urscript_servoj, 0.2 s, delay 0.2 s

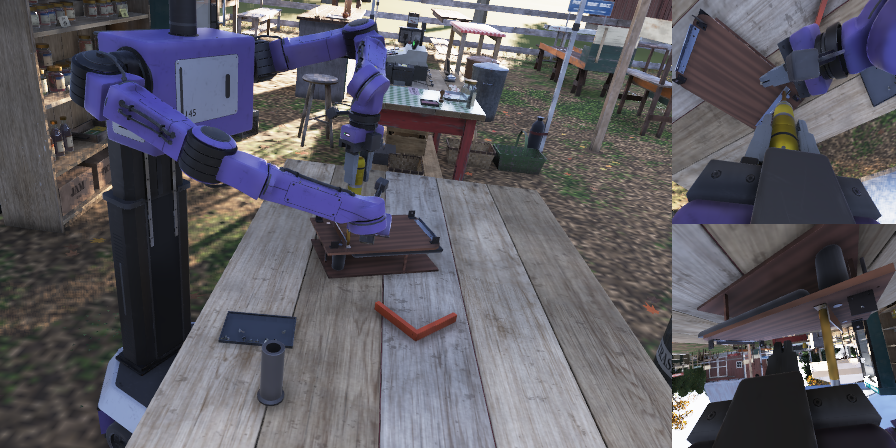R joints 74 1 80 42 -13 -72 104, 538 136 123, -28 78 -56, -93 -36 -3, 2. L joints 113 34 68 100 -45 -93 74, 494 106 257, 0 -1 -100, -25 -97 1, 34. Torso joints 780. Base. Camera 1014 -883 685, -44 78 -45, 84 53 10
servoj([1.2857, 0.0135, 1.4005, 0.7317, -0.2297, -1.2506, 1.8111]) # right
rq_move(251) # right
servoj([1.9636, 0.5863, 1.1920, 1.7492, -0.7821, -1.6238, 1.2981]) # left
rq_move(163) # left
set_torso([0.780])
set_base([0.000, 0.000, 0.0000])

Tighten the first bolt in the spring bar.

servoj([1.2096, -0.0817, 1.4079, 0.5653, -0.1927, -1.2526, 1.7701]) # right
rq_move(255) # right
servoj([1.9586, 0.5838, 1.1881, 1.7463, -0.7835, -1.6246, 1.2967]) # left
rq_move(254) # left
set_base([0.000, 0.000, 0.0003])
